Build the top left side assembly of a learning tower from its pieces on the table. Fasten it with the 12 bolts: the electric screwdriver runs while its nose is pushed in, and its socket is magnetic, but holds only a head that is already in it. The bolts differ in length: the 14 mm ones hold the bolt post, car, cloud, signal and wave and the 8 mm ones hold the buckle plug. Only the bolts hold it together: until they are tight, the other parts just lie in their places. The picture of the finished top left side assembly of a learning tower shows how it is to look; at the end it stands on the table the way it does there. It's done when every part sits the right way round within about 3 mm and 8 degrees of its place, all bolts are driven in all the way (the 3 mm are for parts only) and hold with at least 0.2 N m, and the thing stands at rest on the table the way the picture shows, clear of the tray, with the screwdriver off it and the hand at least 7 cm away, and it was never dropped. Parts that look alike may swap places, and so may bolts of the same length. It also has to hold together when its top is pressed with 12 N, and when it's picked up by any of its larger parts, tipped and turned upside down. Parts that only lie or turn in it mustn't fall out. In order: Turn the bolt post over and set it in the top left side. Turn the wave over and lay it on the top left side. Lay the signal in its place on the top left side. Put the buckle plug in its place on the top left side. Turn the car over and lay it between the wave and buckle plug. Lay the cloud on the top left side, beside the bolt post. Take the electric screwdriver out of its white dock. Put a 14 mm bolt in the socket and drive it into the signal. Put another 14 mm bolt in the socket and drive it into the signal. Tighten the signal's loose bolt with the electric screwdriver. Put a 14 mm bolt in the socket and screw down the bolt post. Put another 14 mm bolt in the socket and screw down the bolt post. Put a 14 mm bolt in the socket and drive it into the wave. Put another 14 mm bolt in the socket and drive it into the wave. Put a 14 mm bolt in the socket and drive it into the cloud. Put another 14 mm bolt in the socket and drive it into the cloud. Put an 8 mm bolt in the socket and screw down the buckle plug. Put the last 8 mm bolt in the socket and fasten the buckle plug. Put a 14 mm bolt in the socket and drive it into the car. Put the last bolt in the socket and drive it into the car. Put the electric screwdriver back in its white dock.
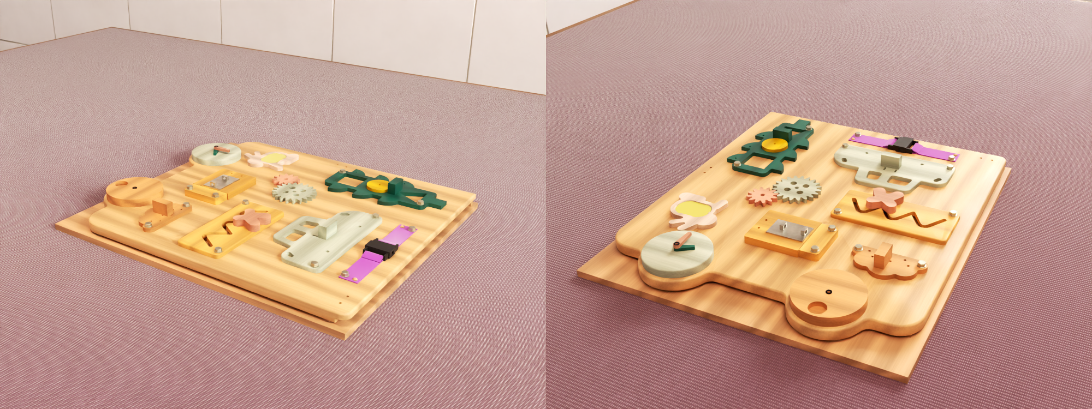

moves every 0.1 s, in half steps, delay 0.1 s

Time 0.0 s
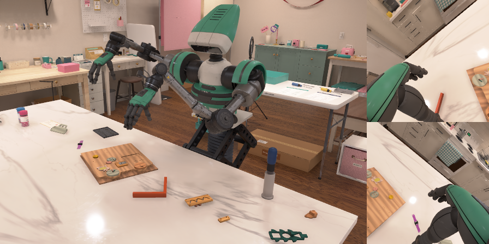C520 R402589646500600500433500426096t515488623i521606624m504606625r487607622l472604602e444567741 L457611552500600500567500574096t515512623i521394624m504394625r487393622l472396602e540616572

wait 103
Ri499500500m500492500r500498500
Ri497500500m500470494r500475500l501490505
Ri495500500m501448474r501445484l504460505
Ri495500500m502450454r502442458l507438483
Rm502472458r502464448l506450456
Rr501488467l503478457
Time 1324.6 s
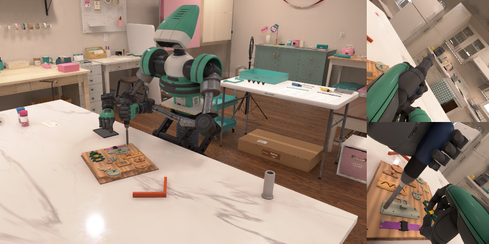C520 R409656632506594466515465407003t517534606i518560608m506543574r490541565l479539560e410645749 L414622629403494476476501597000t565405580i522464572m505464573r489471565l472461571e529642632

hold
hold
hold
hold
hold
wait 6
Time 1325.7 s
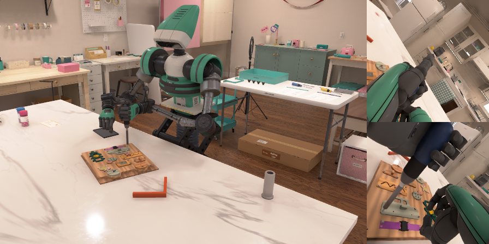C520 R409656632506594466515465407003t517534606i518560608m506543574r490541565l479539560e410645749 L414622629403494476476501597000t565405580i522464572m505464573r489471565l472461571e529642632

L500500500
hold
L501502502
L501502502
L500502500
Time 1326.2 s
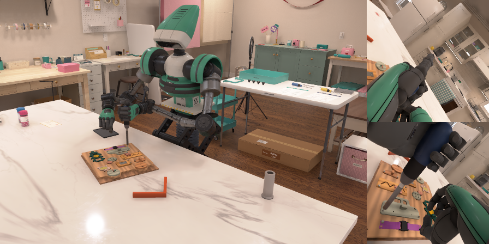C520 R409657632506594466515465407003t517534606i518560608m506543574r490541565l479539560e410645749 L414622629403494476476501597000t565405580i522464572m505464573r489471565l472461571e529642632

L500502500
hold
hold
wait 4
L500502500
L500504500
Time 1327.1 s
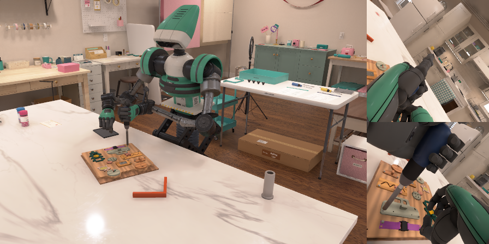C520 R409656632506594466515465407003t517534606i518560608m506543574r490541565l479539560e410645749 L414623629403494476476501597000t565405580i522464572m505464573r489471565l472461571e529642632

L501506502
L501508502
L500506500
L502504499
hold
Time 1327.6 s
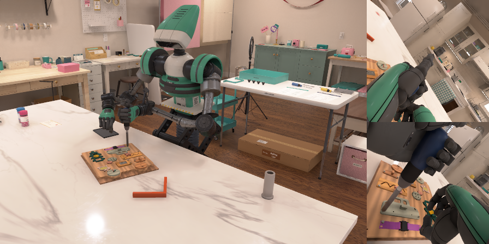C520 R409656632506594466515465407003t517534606i518560608m506543574r490541565l479539560e410645749 L414624629403494476476501597000t565405580i522464572m505464573r489471565l472461571e529643632

L500504500
L500504500
Le497496495
hold
hold
hold
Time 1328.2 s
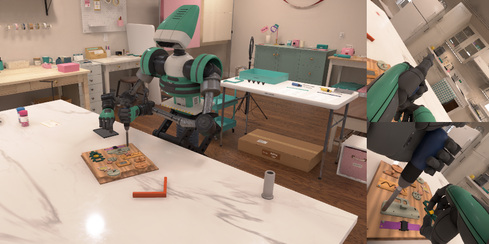C520 R409656632506594466515465407003t517534606i518560608m506543574r490541565l479539560e410645749 L414625629403494476476501597000t565405580i522464572m505464573r489471565l472461571e529642631

L500508500
L500510500
hold
L500510500
hold
L500510500
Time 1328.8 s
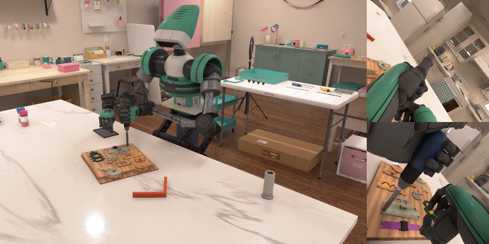C520 R409656632506594466515465407003t517534606i518560608m506543574r490541565l479539560e410645749 L414625629403494476476501597000t565405580i522464572m505464573r489471565l472461571e529642632

L500510500
hold
hold
hold
L500508500
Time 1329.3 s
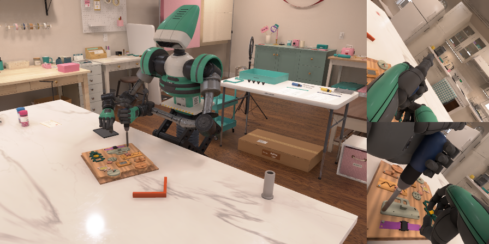C520 R409656632506594466515465407003t517534606i518560608m506543574r490541565l479539560e410645749 L414626629403495476476501597000t565405580i522464572m505464573r489471565l472461571e529642632

hold
hold
L500510500
hold
L500510500
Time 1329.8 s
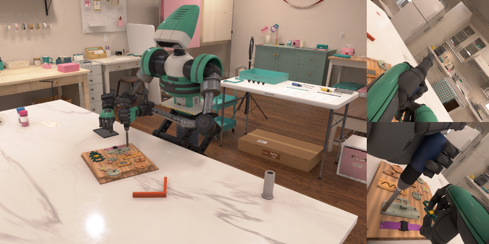C520 R409656632506594466515465407003t517534606i518560608m506543574r490541565l479539560e410645749 L414626629403495476476501597000t565405580i522464572m505464573r489471565l472461571e529642632

L500510500
L500512500
hold
hold
hold
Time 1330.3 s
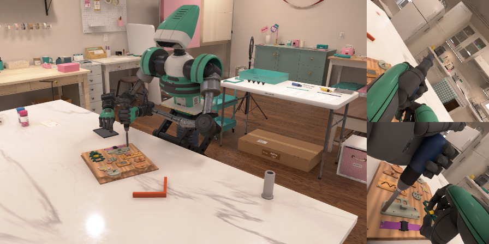C520 R410656632506594466515465407003t517534606i518560608m506543574r490541565l479539560e410645749 L414626629403495476476501597000t565405580i522464572m505464573r489471565l472461571e529642632

hold
L502510499
hold
hold
L500512500
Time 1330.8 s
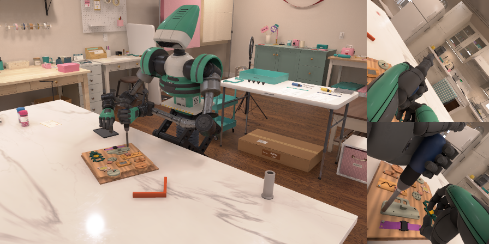C520 R409656632506594466515465407003t517534606i518560608m506543574r490541565l479539560e410645749 L414626629403495476476501597000t565405580i522464572m505464573r489471565l472461571e529642632

hold
hold
hold
hold
hold
